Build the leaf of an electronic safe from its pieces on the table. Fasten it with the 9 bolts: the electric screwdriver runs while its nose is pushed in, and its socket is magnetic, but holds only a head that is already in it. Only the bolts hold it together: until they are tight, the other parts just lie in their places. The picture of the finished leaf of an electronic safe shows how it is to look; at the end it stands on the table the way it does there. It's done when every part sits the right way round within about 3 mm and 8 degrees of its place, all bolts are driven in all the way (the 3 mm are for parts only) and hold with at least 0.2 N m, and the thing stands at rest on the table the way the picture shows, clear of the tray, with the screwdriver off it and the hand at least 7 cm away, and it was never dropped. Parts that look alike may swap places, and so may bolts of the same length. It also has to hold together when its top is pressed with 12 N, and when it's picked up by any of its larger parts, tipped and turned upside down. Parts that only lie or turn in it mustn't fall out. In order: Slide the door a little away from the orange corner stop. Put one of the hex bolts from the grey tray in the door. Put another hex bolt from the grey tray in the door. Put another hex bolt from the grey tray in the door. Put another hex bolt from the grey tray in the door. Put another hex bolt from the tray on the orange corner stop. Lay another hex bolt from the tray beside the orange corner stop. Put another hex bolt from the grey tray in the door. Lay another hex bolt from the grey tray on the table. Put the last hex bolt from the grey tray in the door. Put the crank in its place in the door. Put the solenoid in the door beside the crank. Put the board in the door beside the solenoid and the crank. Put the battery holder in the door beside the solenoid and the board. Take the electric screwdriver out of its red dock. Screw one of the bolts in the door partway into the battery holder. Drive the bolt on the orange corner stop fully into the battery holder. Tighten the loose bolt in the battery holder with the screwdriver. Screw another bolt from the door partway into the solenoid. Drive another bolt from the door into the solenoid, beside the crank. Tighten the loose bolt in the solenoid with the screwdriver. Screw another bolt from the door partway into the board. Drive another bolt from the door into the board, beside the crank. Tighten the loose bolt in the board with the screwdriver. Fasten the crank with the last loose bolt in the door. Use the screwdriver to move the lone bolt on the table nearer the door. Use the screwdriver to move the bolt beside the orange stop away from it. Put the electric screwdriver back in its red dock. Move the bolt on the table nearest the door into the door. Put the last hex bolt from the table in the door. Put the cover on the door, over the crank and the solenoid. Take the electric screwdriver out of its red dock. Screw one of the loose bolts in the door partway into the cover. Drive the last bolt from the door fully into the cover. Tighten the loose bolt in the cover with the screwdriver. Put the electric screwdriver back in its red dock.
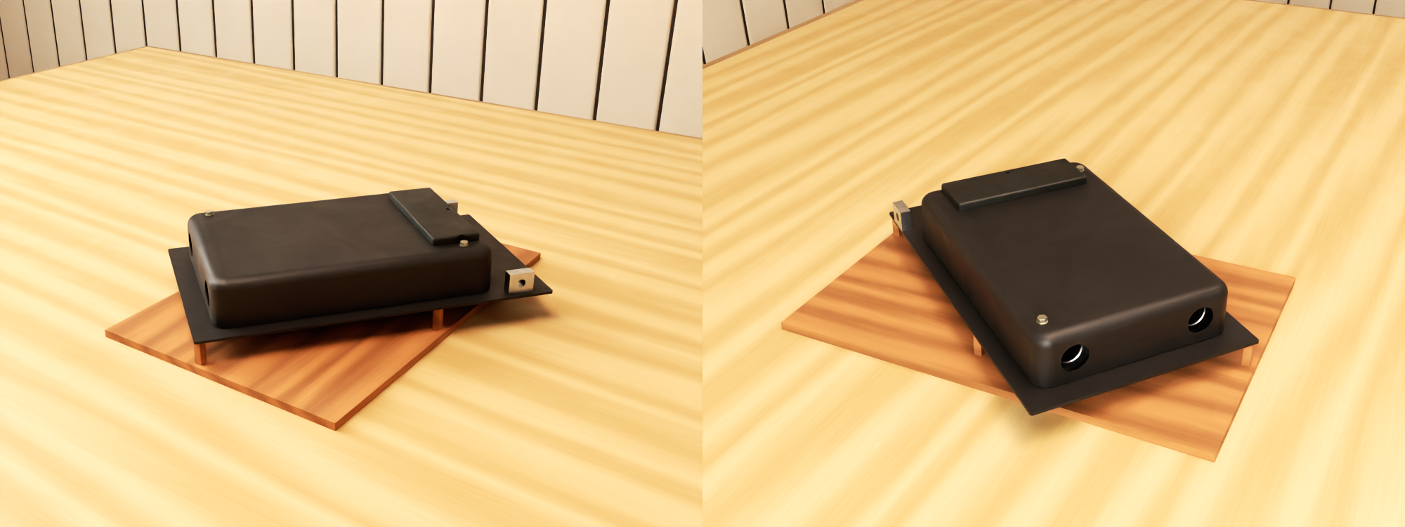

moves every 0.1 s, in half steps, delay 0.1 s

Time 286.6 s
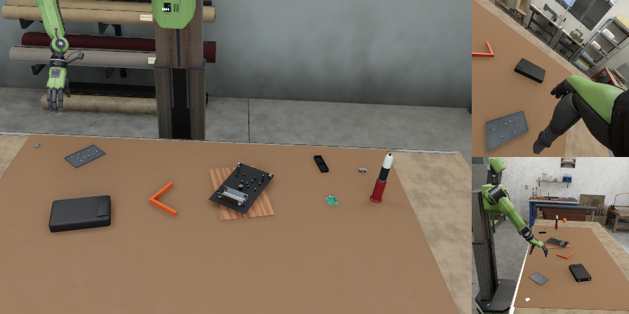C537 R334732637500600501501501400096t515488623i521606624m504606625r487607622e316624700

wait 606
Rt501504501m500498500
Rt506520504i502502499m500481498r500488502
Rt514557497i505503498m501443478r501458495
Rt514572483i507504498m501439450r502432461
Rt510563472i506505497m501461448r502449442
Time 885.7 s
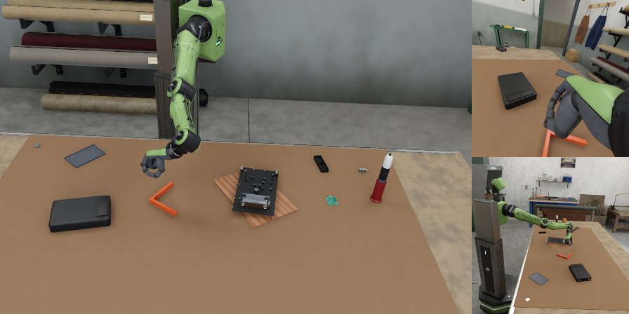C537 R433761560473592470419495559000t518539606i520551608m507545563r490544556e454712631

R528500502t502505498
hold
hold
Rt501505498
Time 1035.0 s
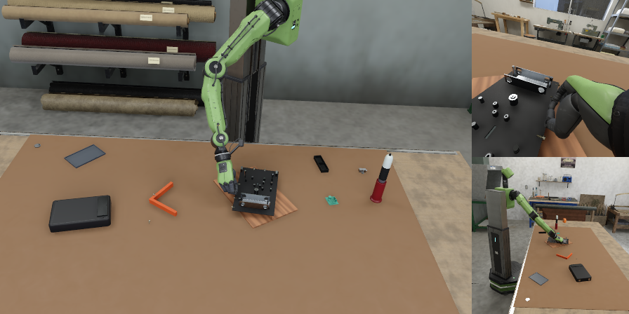C537 R512794580540591493487498401000t518539606i519551608m507545563r490543556e484701660

R500502502
R500502502
R500502502
R500504500
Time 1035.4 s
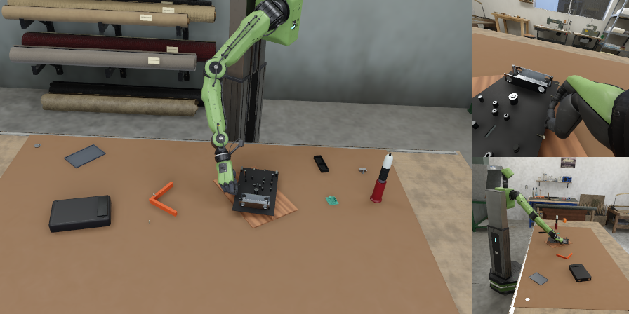C537 R512795581540591493487498401000t518539606i519551608m507545563r490543556e484702660

hold
hold
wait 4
R502502500
R502500500
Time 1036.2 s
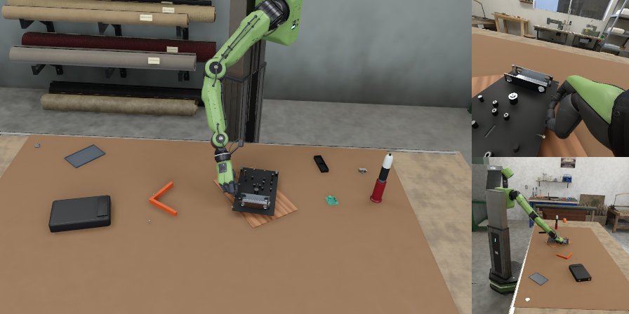C537 R512795581540591493487498401000t518539606i519551608m507545563r490543556e485702660

hold
R504500500
R506498500
R508500500
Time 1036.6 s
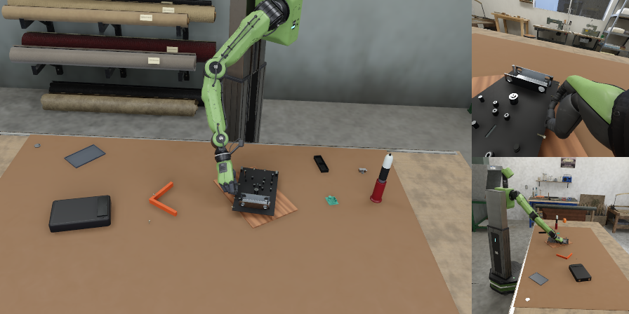C537 R513795581540591493487498401000t517539606i519551608m507545563r490543556e484702660

R508500498
hold
R506502498500500498500
Rt501505498
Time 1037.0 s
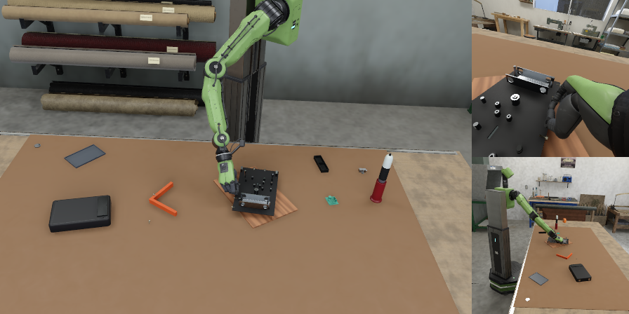C537 R514794580540591493487498401000t517539606i519551608m507545563r490543556e484702660

R504502500500500500500
R504502500
hold
hold
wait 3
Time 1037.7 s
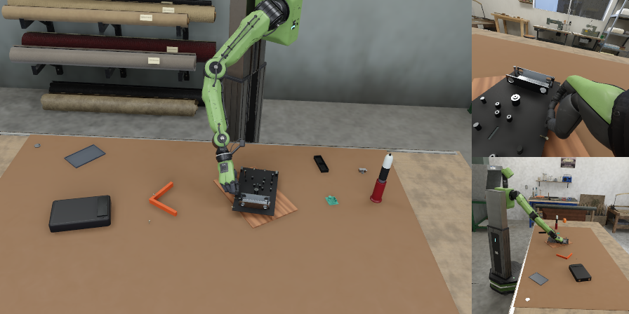C537 R514794580540591492487498401000t517539606i519551608m507545563r490543556e485702660

hold
R504500500
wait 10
R506502500
hold
hold
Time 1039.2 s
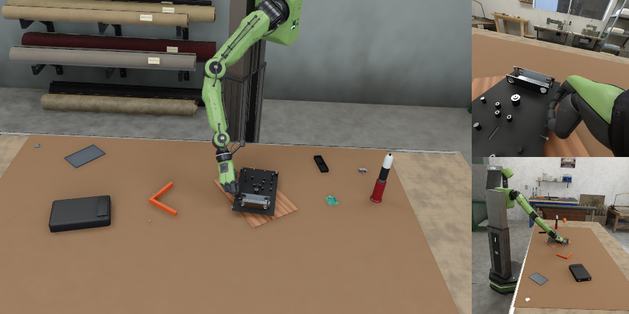C537 R514794580540591492487497401000t517539606i519551608m507545563r490543556e485702660

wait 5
Rt501503499i501496497
Rt500501500i500499500
Rt500499500i500501500
Rt500497500i500502500
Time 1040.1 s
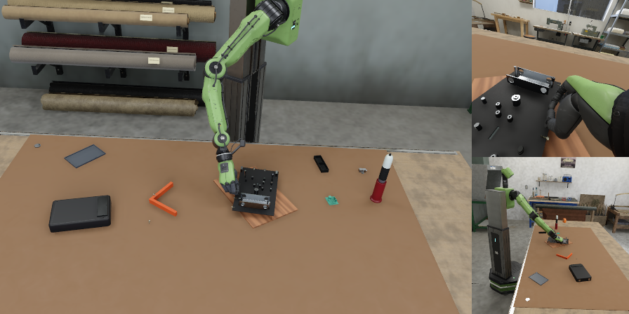C537 R514794580540591492487497401000t517539606i519552608m507545563r490543556e485702660

Ri500502500
hold
hold
Rt500498501
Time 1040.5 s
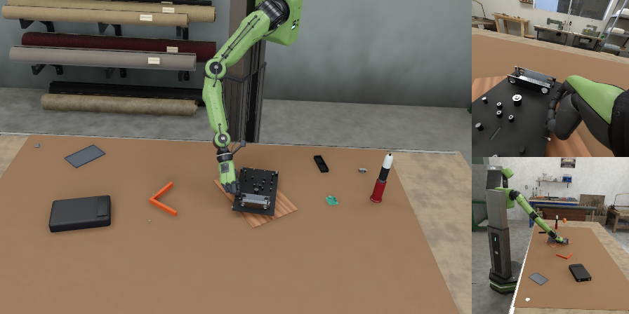C537 R515795580540591492487497401000t517537605i519554608m507545563r490543556e485702660

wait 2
Rt500493503i499506500m500499502r500499502
Rt500491503m500499506r500499505
Rt500491503i499505500r500499505
Rt500494501m500500506r500499506
Rm500500503r500499505
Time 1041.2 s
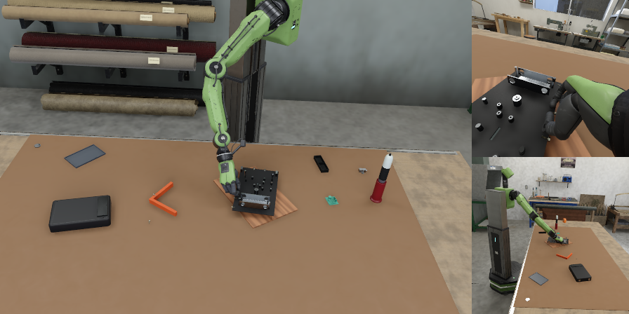C537 R514794580540591492487497401005t518531607i518559608m507544568r490542561e485702660

Rt499497501m500500502
Rt499498500m500500502
hold
Rt499499500m500500502
Rm500500502
R500498500
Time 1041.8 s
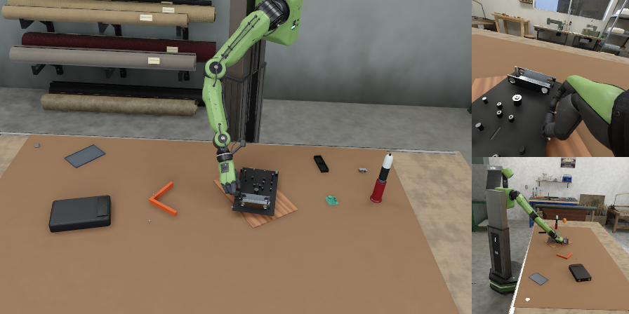C537 R515794580540591492487498401007t518529606i518560608m507543573r490541565e485702660

R500492500t499500501
R496484498502500500500
R488478500504500500500t500504500
R478474503508498502500t500504500
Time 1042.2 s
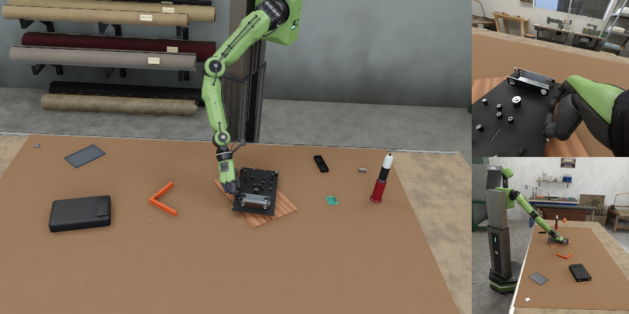C537 R514792580540591494487499401007t517530607i518560608m507543574r490541565e484700659

R470474507510498502500
R470476507512498502500
R482484505
hold
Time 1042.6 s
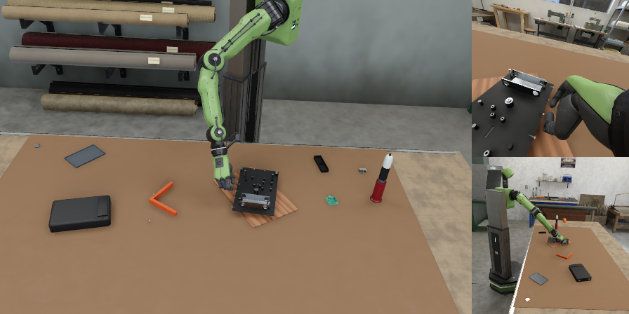C537 R508787582539592501488506401004t517533607i518560608m507543574r490541565e481689655

hold
R500500500
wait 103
R500494500502500500500t500495500i499506500
R496474498508496498500t500491501i499510500
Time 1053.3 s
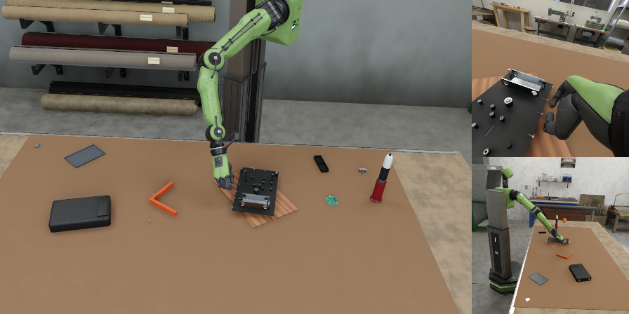C537 R508787582539592501488506401004t517533607i518560608m507543574r490541565e481689655

R498458492514494496500
R511454478512502496500t500495500
R525464469502512498500
R531486469490520500500
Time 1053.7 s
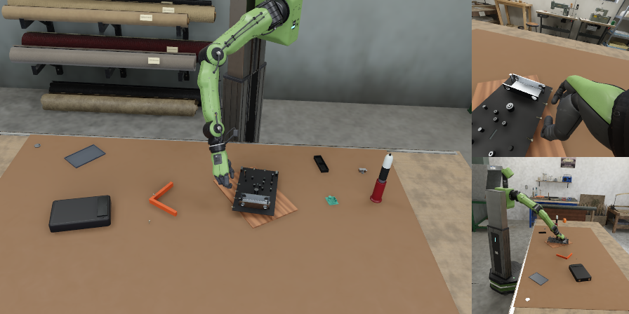C537 R509780579541591507488513402017t517524607i517570608m507543574r490541565e484679648

R529502475480526501500
R529506479478530503500
R529504481478530503500
R531500485480532503500
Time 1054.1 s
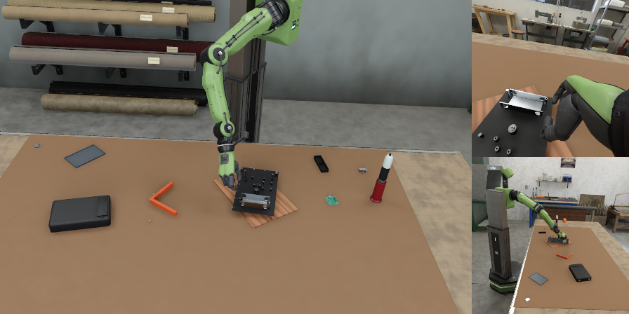C537 R514779573540591491473502404018t517524607i517570608m507543574r490541565e484683649

R530498487482532503500
R532492491484534503500
R534490499486534506500
R538486507488536506500
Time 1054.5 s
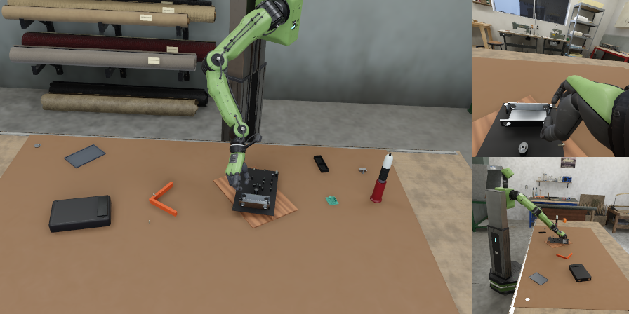C537 R520779570533590470451489413018t517524607i517570608m507543574r490541565e485691653

R538482513492536504500
R539478519494536504500
R539474527496536504500
R543472535500536504500
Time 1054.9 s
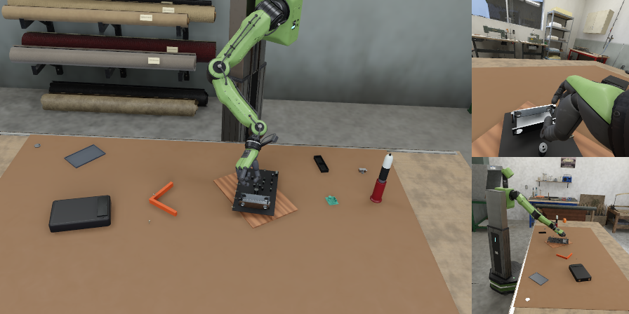C537 R527775572521588458432482429018t517524607i517570608m507543574r490541565e489701655

R543468543502536502500
R546466552504536502500
R544462555506534502500
R544460555510532502500
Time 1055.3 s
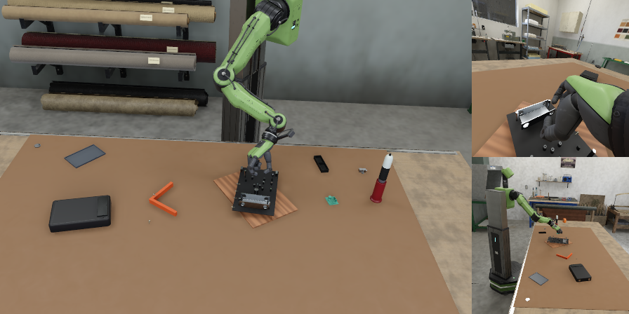C537 R536769580508589455416482449018t517524607i517570608m507543574r490541565e496709656

R540458555510532502500
R536462553512526500500
R530468547510520500500
R517482529
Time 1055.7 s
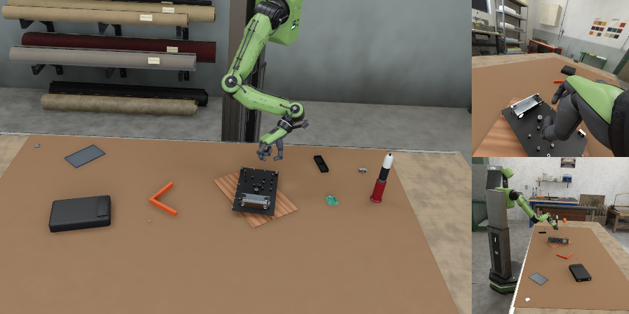C537 R544761592498592460407484467018t517524607i517570608m507543574r490541565e505716657

R506494510502504500500
hold
hold
hold
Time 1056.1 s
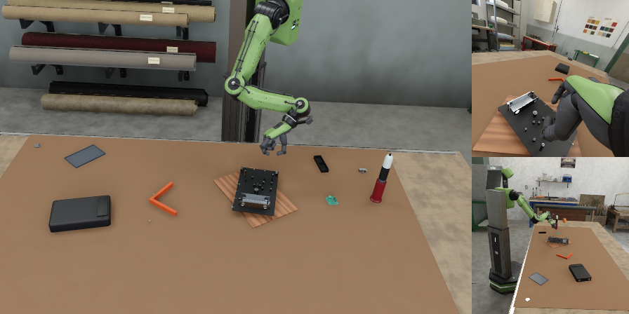C537 R546759596496593463406485471018t517524607i517570608m507543574r490541565e508718657

B500500502
R506498500502498500500 B500500510
R518496501502494498500 B500500524
R536492501504490494500 B500500539
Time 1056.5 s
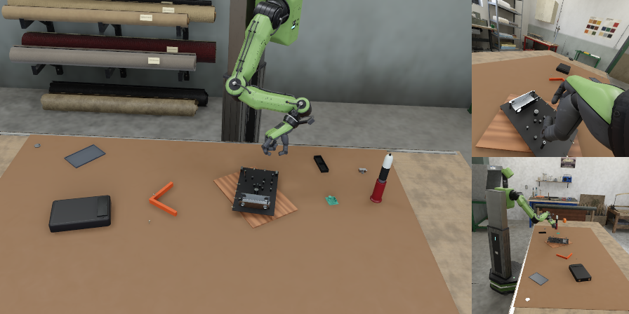C537 R552758596499593464407485466018t517524607i517570608m507543574r490541565e512718656

R550490503506488492500 B500500553
R554490505507486493500 B500500563
R547492508505486493500 B500500571
R537494511505488493500 B500500576
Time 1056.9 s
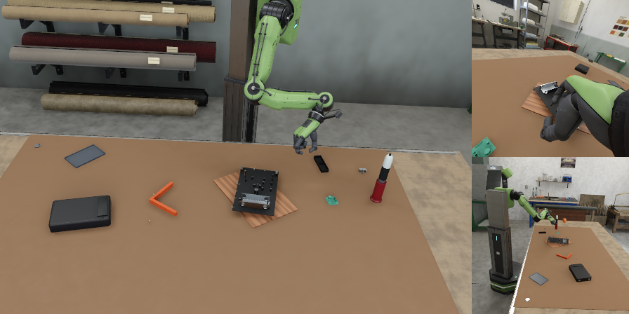C537 R584757601510594469416491446018t517524607i517570608m507543574r490541565e528720653

R527496508503492495500 B500500578
R517498507 B500500576
R503500503 B500500570
R491500496499502502500 B500500562
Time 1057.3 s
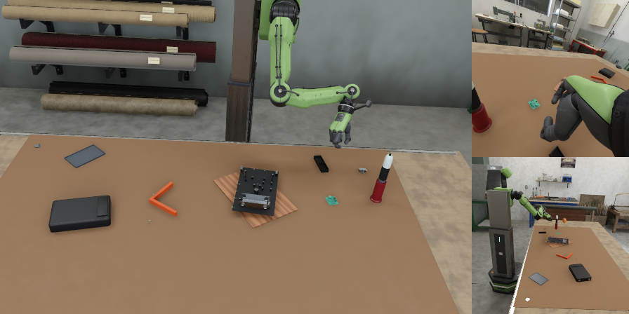C537 R625756618521595476435495424018t517524607i517570608m507543574r490541565e558721654

R481502489496506503500 B500500551
R473504483494510503500 B500500539
R463506476491512504500 B500500524
R456508473491514504500
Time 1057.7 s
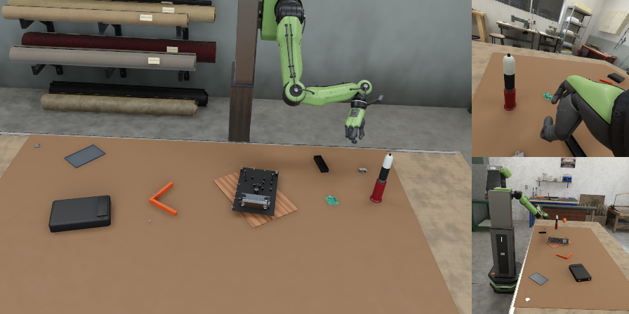C537 R636757625521594474441491420018t517524607i517570608m507543574r490541565e568720655

R456510472491514504500
R465508477492512505500
R478504486495508504500
R489502495
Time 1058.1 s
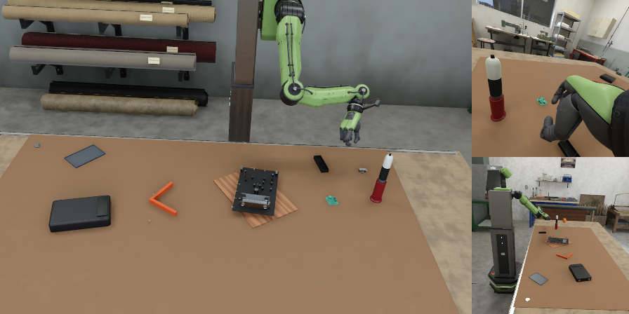C537 R629758620516593467435485426018t517524607i517570608m507543574r490541565e565718653

hold
hold
hold
hold
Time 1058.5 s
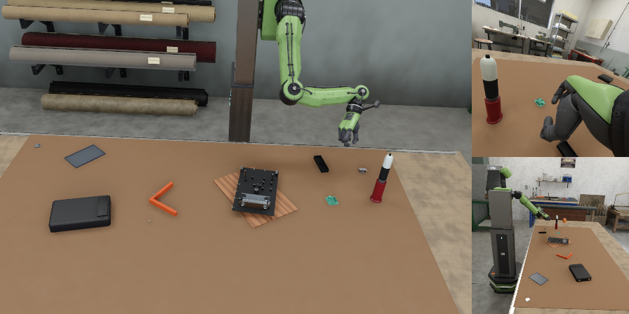C537 R628759619515593466434484427018t517524607i517570608m507543574r490541565e565718653

hold
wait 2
B496500500
B488500500
B479500500
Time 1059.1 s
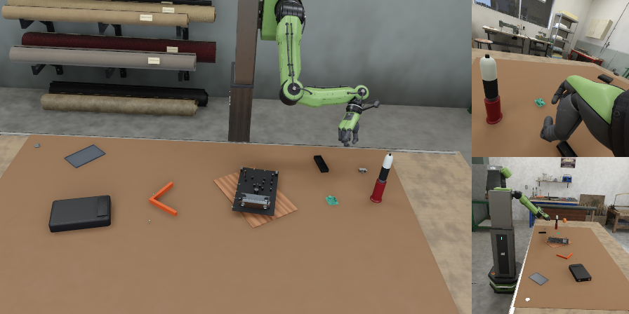C537 R628759619515593466434484427018t517524607i517570608m507543574r490541565e564718653

B471500500
B463500500
B455500499
B448500499
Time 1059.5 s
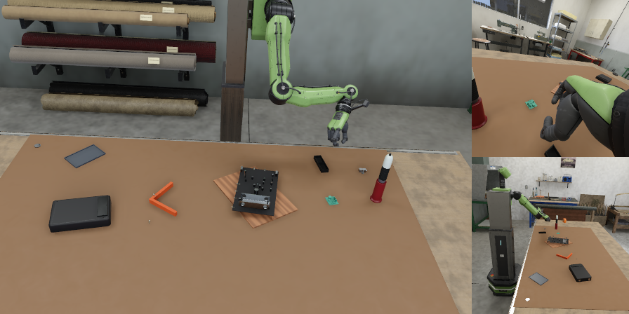C537 R614759619515593466434484427018t517524607i517570608m507543574r490541565e553718653

B443500499
B438500500
B433500500
B429500500
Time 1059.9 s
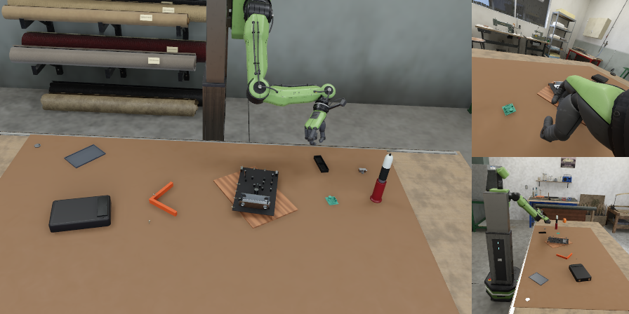C537 R590759619515593466434484427018t517524607i517570608m507543574r490541565e530718653

B427500499
B425500499
B425500499
B426500500
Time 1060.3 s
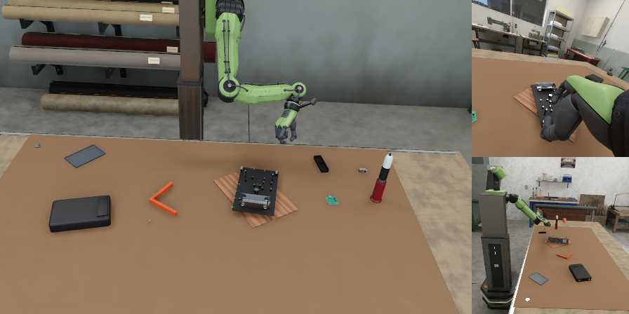C537 R559759619515593466434484427018t517524607i517570608m507543574r490541565e500718653

B428500500
B431500500
B434500500
B438500499
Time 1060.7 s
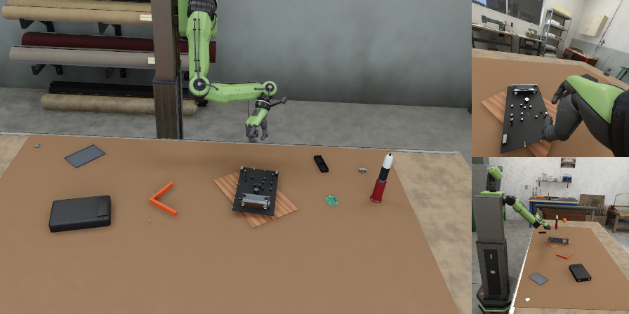C537 R526759619515593466434484427018t517524607i517570608m507543574r490541565e463718653

B444500499
R500500500 B451500499
B459500500
R504500500 B466500500
